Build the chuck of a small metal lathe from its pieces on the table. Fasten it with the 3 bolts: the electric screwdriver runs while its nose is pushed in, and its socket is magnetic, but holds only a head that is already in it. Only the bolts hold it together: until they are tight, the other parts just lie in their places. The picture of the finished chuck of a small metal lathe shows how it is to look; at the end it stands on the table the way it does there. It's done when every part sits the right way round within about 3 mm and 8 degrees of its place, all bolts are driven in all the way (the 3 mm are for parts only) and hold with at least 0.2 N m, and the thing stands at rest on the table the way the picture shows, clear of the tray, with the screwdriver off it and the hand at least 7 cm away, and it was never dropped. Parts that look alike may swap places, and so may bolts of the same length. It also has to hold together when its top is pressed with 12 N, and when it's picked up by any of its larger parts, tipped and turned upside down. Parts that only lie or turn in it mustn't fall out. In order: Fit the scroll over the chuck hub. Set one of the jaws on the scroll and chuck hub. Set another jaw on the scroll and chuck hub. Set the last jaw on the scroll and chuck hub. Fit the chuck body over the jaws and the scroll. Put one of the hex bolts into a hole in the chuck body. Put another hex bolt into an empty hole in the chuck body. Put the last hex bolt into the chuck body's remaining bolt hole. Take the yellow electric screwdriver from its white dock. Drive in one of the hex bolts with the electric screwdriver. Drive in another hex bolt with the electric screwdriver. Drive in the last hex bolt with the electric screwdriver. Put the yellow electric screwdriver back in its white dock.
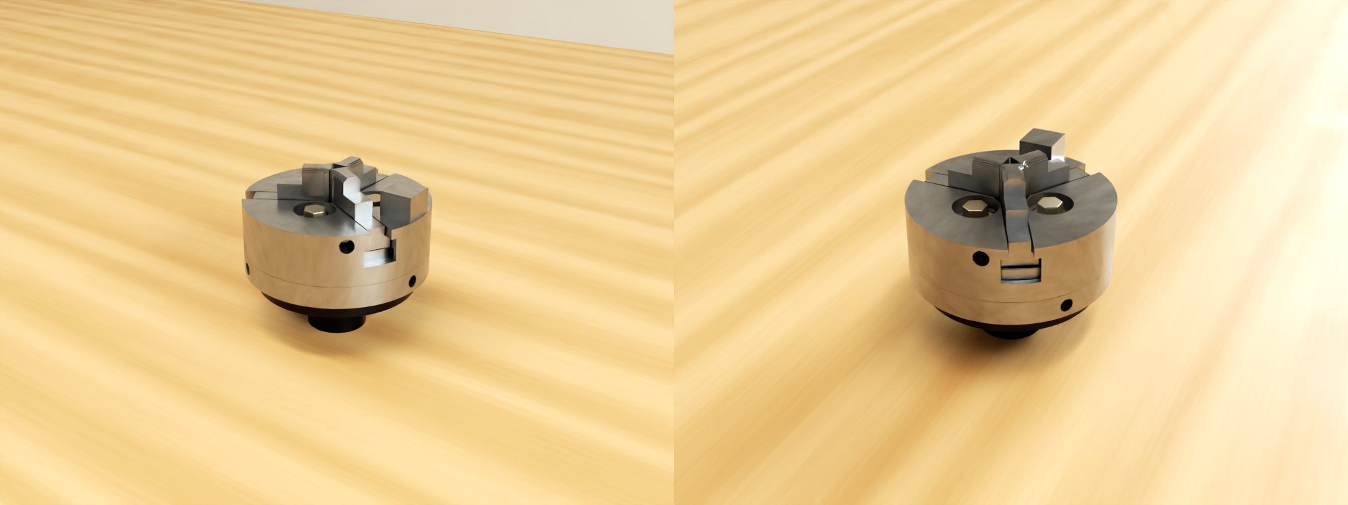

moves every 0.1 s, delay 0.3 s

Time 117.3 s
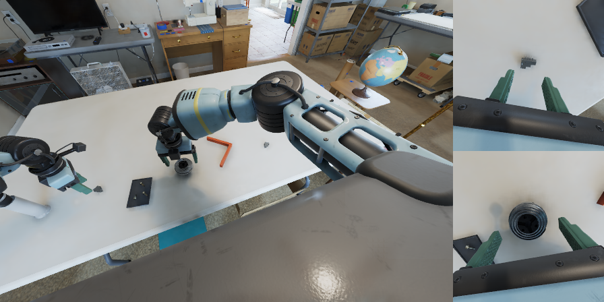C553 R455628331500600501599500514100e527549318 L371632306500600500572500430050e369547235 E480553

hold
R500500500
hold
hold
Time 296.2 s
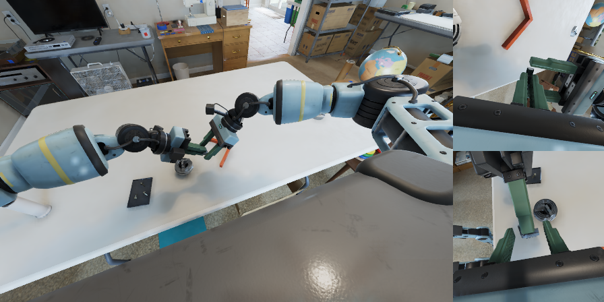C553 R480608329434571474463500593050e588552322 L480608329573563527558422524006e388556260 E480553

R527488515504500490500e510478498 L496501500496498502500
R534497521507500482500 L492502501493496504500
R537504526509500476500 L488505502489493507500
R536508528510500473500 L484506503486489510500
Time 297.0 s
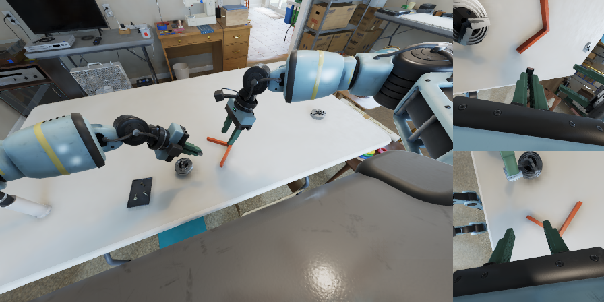C553 R502605344469594488463500593050e589537322 L472611330558579521562440551006e391546263 E480553

L470509504482476520500e528474516
L471508504484475521500
L474510505488477520500
L479515504491481517500
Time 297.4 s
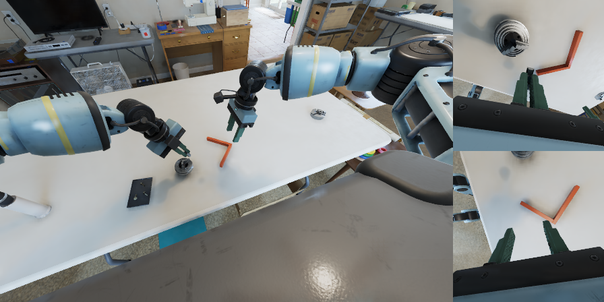C553 R505606346475596490463500593050e588536322 L459616332528596510551477583006e400535270 E480553

L486519502495488511500
L493523501498495505500
L498520500
L500514500500500501500
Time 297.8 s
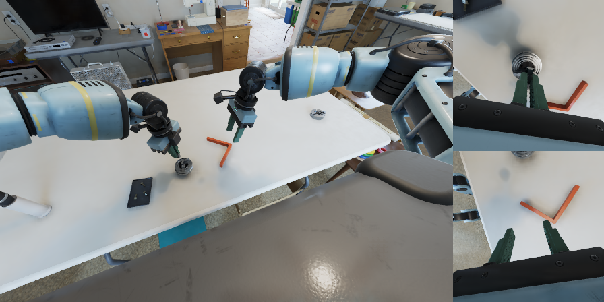C553 R505606346475596490463500593050e587536322 L450622334502600500528500596006e411533275 E480553

L501507500
hold
hold
hold
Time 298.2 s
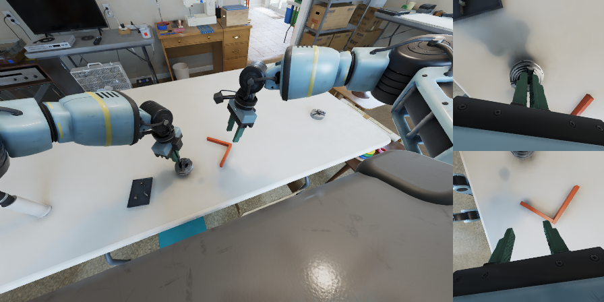C553 R505606346475596490463500593050e587536322 L450628334500600499527501596006e413537277 E480553

L500500500
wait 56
L500501500
L500503500
L501505500500501500500
L501506500
L501505500500501500500
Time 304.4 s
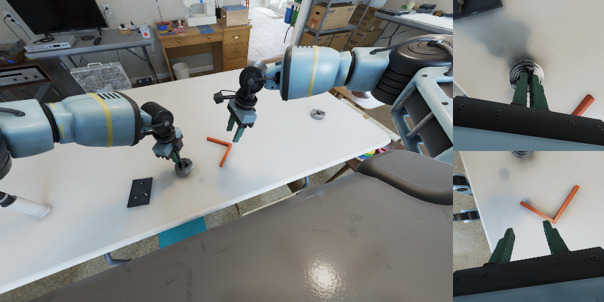C553 R505606346475596490463500593050e587536322 L450629334501600499527501596006e413538277 E480553

L500504500
L500503500
L500502500
L501501500
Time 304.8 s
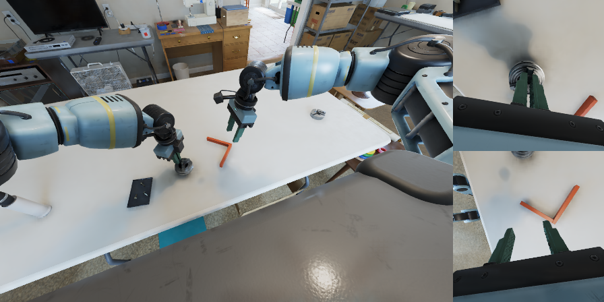C553 R505606346475596490463500593050e587536322 L450631334501600499528501596006e413539277 E480553

hold
hold
hold
L501500500
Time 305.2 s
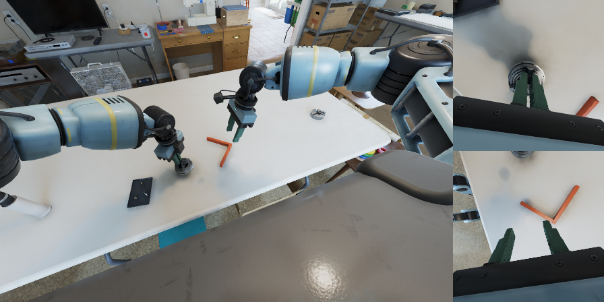C553 R505606346475596490463500593050e587536322 L450632334501600499528501596006e414540277 E480553

hold
hold
hold
hold
hold
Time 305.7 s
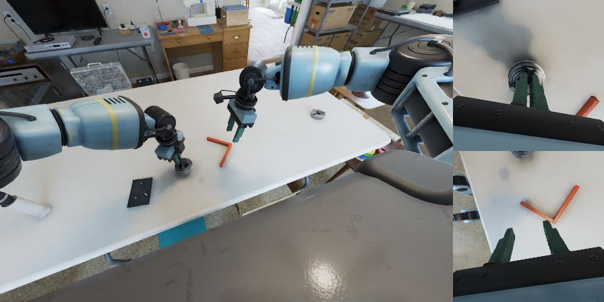C553 R505606346475596490463500593050e587536322 L451632334501600499528501596006e414540277 E480553

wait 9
L500501500
hold
L500502500
hold
L500500500
hold
hold
hold
hold
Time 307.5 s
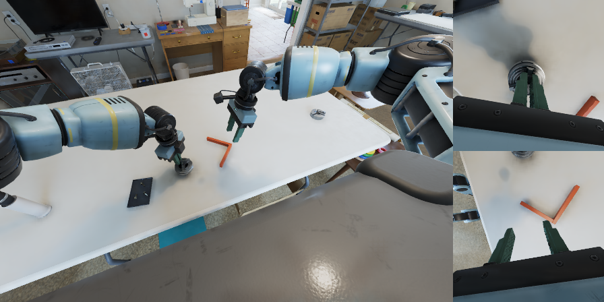C553 R505606346475596490463500593050e587536322 L450632334501600499528501596006e414540277 E480553

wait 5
L500501500
hold
L500502499
hold
hold
hold
L501502499
hold
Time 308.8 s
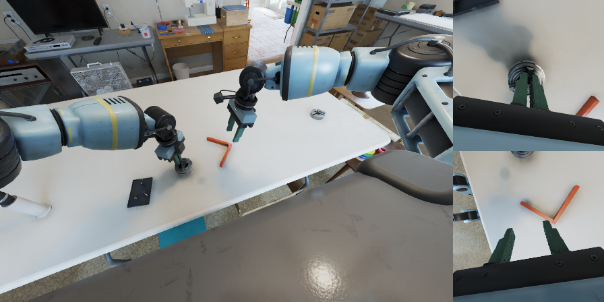C553 R505606346475596490463500593050e587536322 L450632334500600500528500596006e414540277 E480553

L501502500
hold
hold
L500500500
L499501500
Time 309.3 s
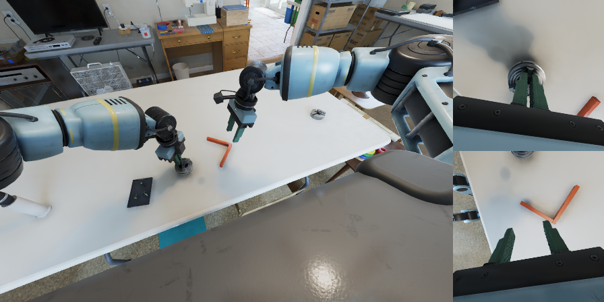C553 R505606346475596490463500593050e587536322 L451632334500600499528501596006e414540277 E480553

L499502500
L499502500
L500502499
L500502499500500500500
hold
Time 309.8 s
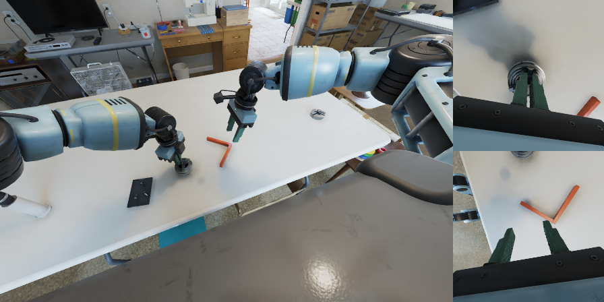C553 R505606346475596490463500593050e587536322 L450633334501600499528500596006e414540277 E480553

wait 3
Le492517497
hold
hold
L500502500
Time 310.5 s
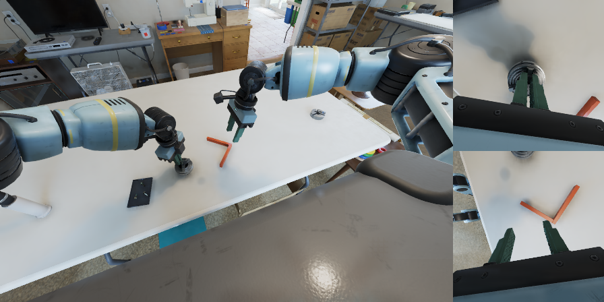C553 R505606346475596490463500593050e587536322 L451633334501600500529500596006e412543277 E480553

hold
L500502500500500500515
L500502500500500500503
hold
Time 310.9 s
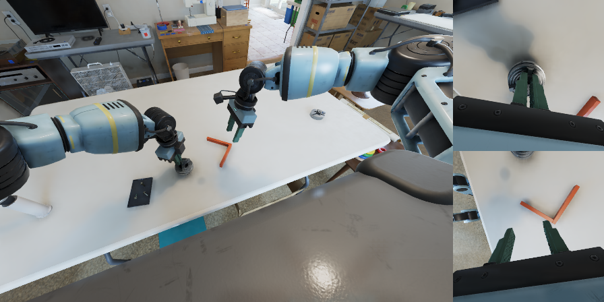C553 R505606346475596490463500593050e587536322 L450633334501600499529500596006e411544276 E480553

L500498500500500500497
L500495500500500500509
L500489500
L500483500
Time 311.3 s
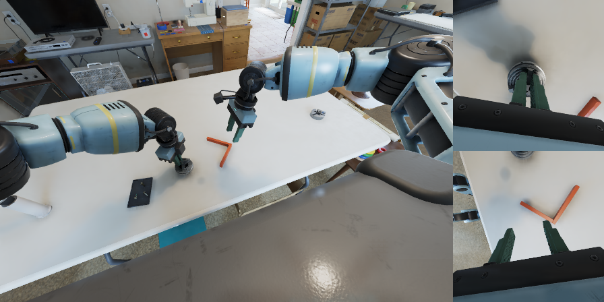C553 R505606346475596490463500593050e587536322 L451633334501600499529500596015e411545276 E480553

L499484501
L499489500
L500494500
hold
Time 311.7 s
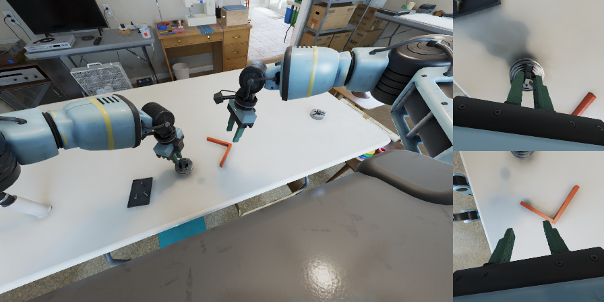C553 R505606346475596490463500593050e587536322 L450627334501600500529500596017e410541276 E480553

hold
hold
hold
hold
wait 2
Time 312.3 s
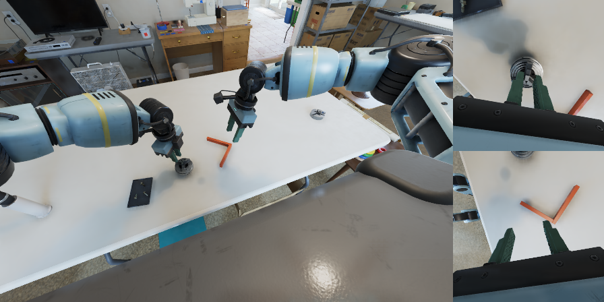C553 R505606346475596490463500593050e587536322 L451626334501600499529500596017e410540276 E480553

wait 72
L500497500
L499491499
L498485498500502500500
L496480495500504500507
L488481488500511500500
L477487479500520500508
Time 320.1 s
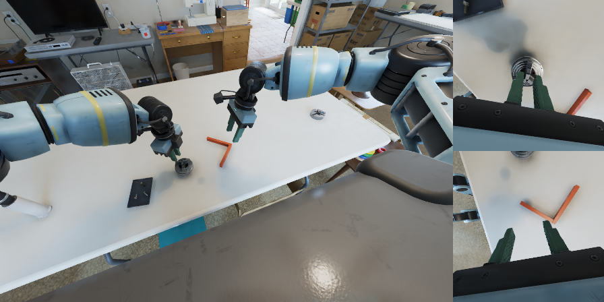C553 R505606346475596490463500593050e587536322 L450622333501600499530500595017e409538275 E480553

L470493473500527500500
L466495470500530500506
L465495469499530500500
L466496469499530500507e468492471
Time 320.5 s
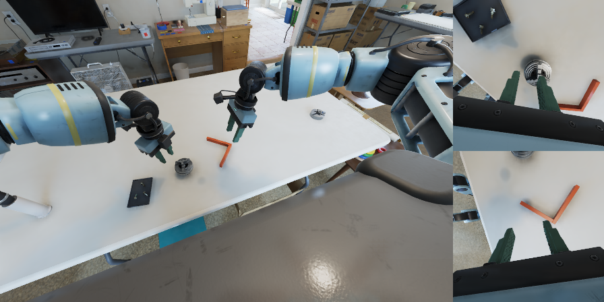C553 R505606346475596490463500593050e587536322 L441616325501600500555500584031e398532268 E480553

L468496470500530500500
L467496470500531500505
L469494473500528500500
L473498476499524501500
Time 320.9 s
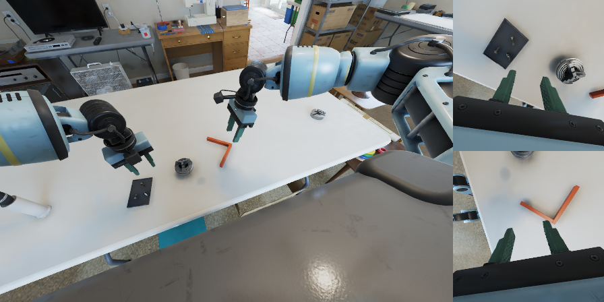C553 R505606346475596490463500593050e588536322 L427613311501600499586500551044e383529255 E480553

L480498483500518501500
L487498489500512500500
L493499494499506500500
L498500498499502500504
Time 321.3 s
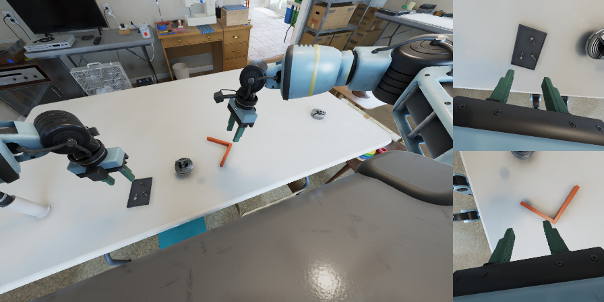C553 R505605346475596490463500593050e588536322 L415611301500600500599500517049e374529242 E480553

L500500500
L500500500500500500497
L500500500
hold
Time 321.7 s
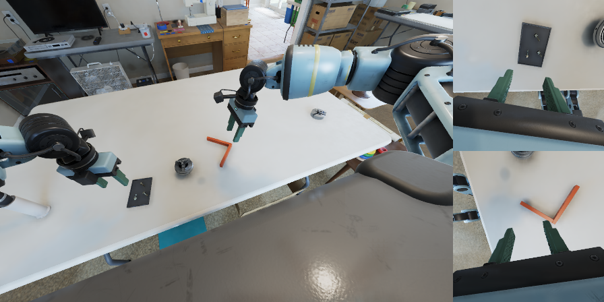C553 R505605346475596490463500593050e588536322 L414611299500600499599500511053e373529240 E480553

hold
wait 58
B500498500
B500495500
B500492500
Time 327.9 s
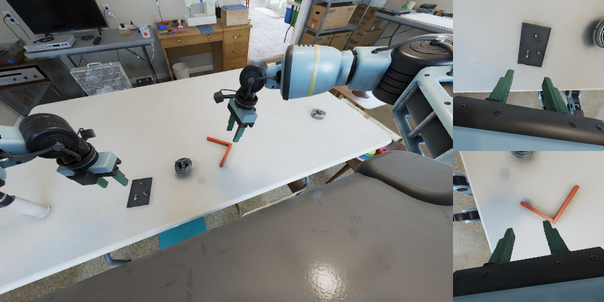C553 R505605346475596490463500593050e588536322 L414611299500600499599500511050e373529240 E480553

B500489500
B500486500
B500484500
B500481500
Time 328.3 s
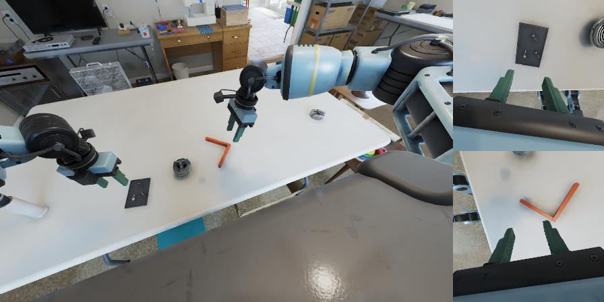C553 R505605346475596490463500593050e588536322 L414611300500600499599500511050e373529240 E480553

B500478500
B500476500
B500474500
B500472500
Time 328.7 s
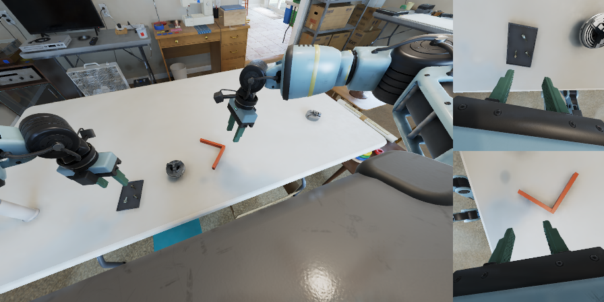C553 R505605346475596490463500593050e588536322 L414611300500600499599500511050e373529240 E480553

B500470499
B500468499
B500466500
B500465500
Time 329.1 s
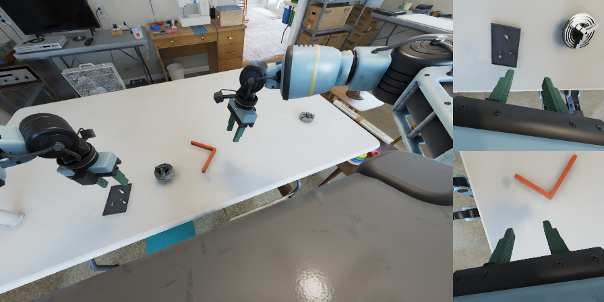C553 R505605346475596490463500593050e588536322 L414611300500600499599500511050e373529240 E480553

B500464500
B500463500
B500462500
B500461500
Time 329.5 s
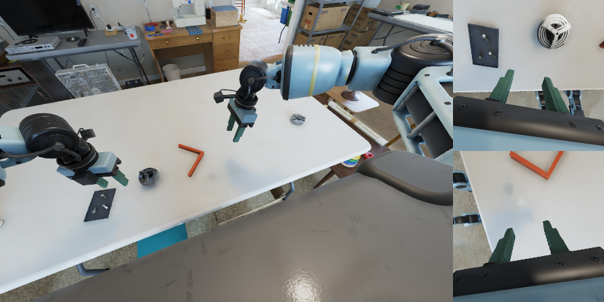C553 R505605346475596490463500593050e588536322 L414611299500600499599500511050e373529240 E480553

B500460500
B500460500
B500461499
B500461499
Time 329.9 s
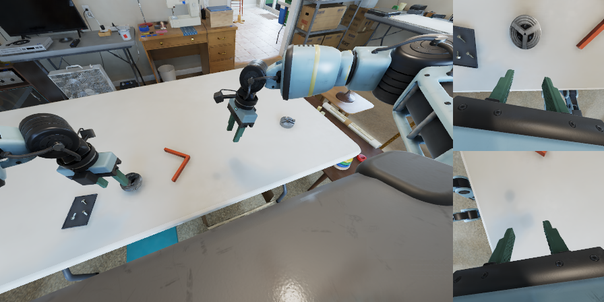C553 R505605346475596490463500593050e588536322 L414611299500600499599500511050e373529240 E480553

B500461500
B500462500
B500463500
B500464500
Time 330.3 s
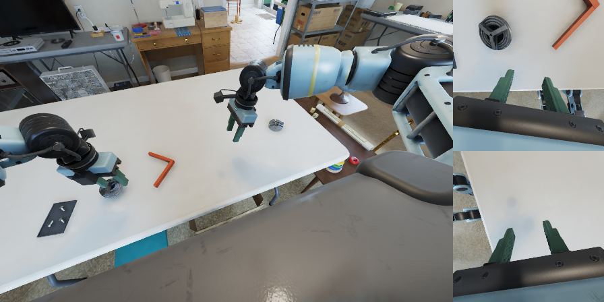C553 R505605346475596490463500593050e588536322 L414611300500600499599500511050e373529240 E480553

B500465500
B500467500
B500469500
B500470500
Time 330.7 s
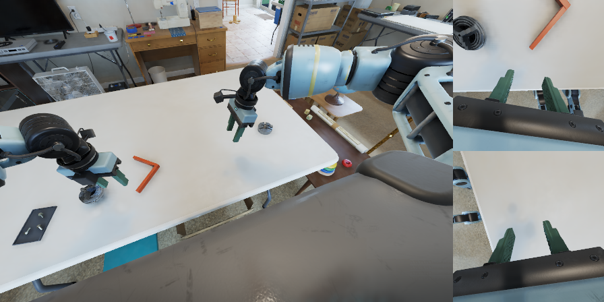C553 R505605346475596490463500593050e588536322 L414611299500600499599500511050e373529240 E480553

B500472499
B500475499
B500477500
B500479500
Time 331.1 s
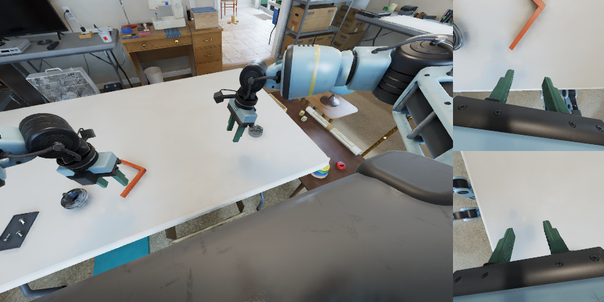C553 R505605346475596490463500593050e588536322 L413611299500600499599500511050e373529240 E480553

B500481500
B500484500
B500487500
B500490500
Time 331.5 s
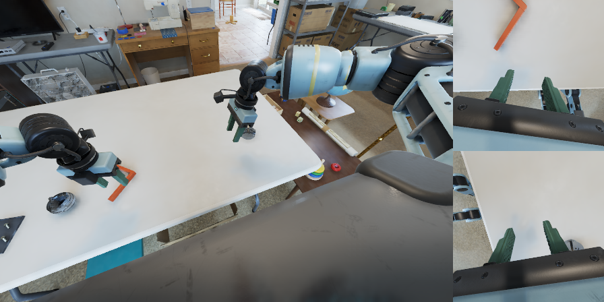C553 R505605346475596490463500593050e588536322 L414611299500600499599500511050e373529240 E480553

B500493500
B500496500
hold
hold
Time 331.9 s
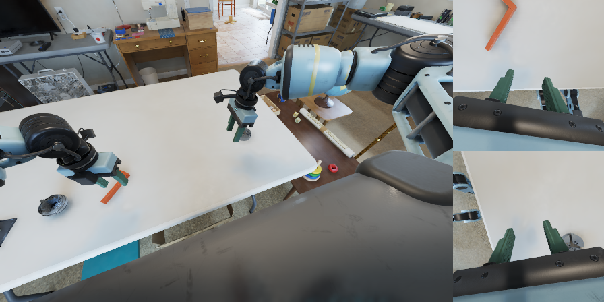C553 R505605346475596490463500593050e588536322 L413611299500600499599500511050e373529240 E480553

hold
hold
hold
hold
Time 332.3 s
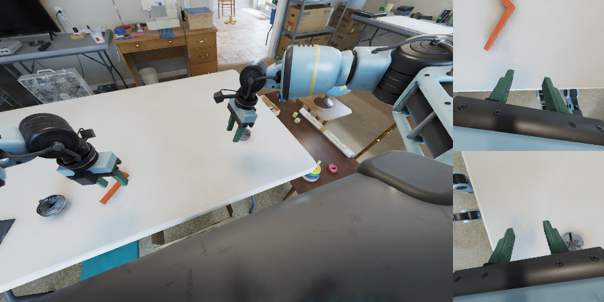C553 R505605346475596490463500593050e588536322 L414611300500600499599500511050e373529240 E480553

hold
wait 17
R501501502500500500504
R502502507500500499500
R504505517501501497511
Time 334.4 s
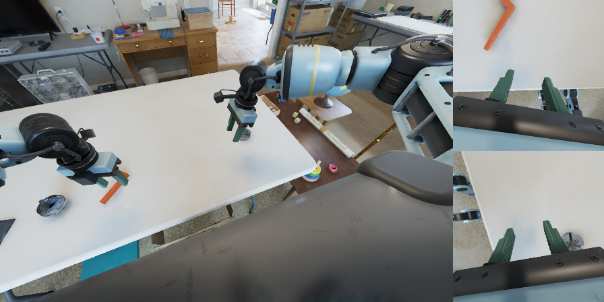C553 R505605346475596490463500593050e588536322 L414611299500600499599500511050e373529240 E480553

R507510529502502494500
R509514538503502492514
R511515545503502491500
R512515548503502491513
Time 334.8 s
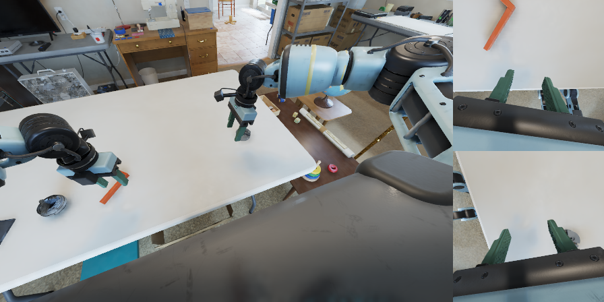C553 R507608353480598492465500594065e584537323 L414611300500600499599500511050e373529240 E480553

R513515549504503491500
R513516545504503491507
R510519536503502493500
R507522524502501495500
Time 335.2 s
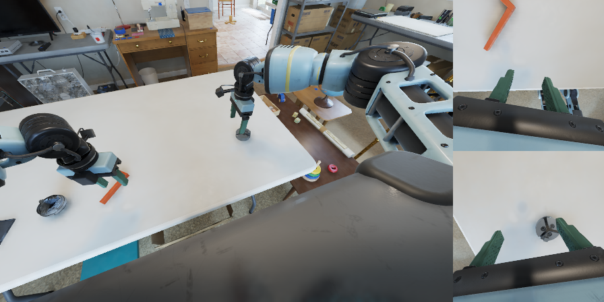C553 R512614373493600497468501595092e572541326 L414611299500600499599500511050e373529240 E480553

R503525512
R501522504
R500516501
R500509500501500500500
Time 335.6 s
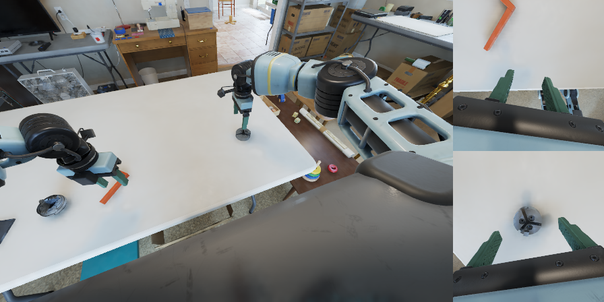C553 R515624384500600499470501595099e560548326 L414611299500600499599500511050e373529240 E480553

hold
hold
hold
hold
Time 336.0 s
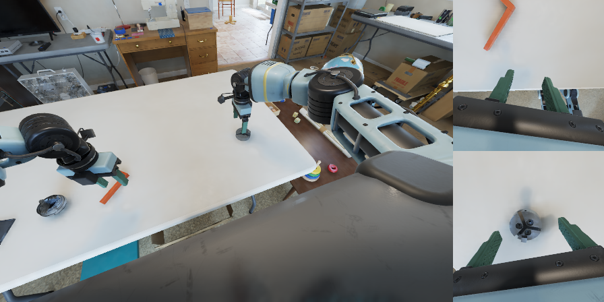C553 R515628385500600500470500595099e559551326 L414611299500600499599500511050e373529240 E480553

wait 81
R501502500
R505505499
R509510498
R512516497
R512521497
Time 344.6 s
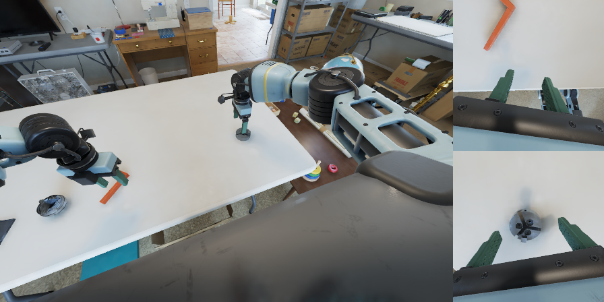C553 R515629385500600500470500595099e560551326 L414611299500600499599500511050e373529240 E480553

R508522499
R503520500
R499518500
R499515500
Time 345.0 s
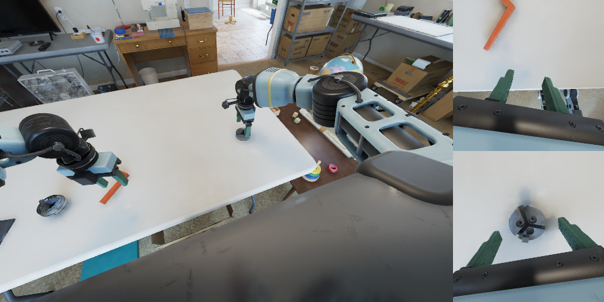C553 R520636383500600500470501595099e563555325 L414611299500600499599500511050e373529240 E480553

R500511500
R500506500
hold
hold
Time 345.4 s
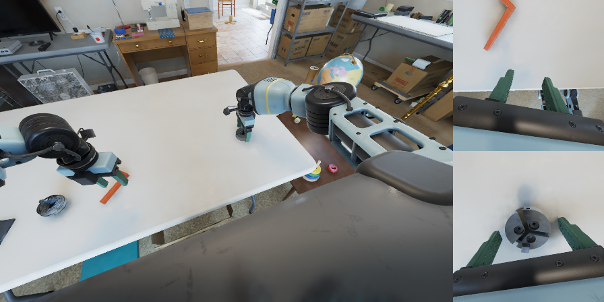C553 R520644383500600499470501595099e560560324 L414611299500600499599500511050e373529240 E480553

hold
hold
hold
hold
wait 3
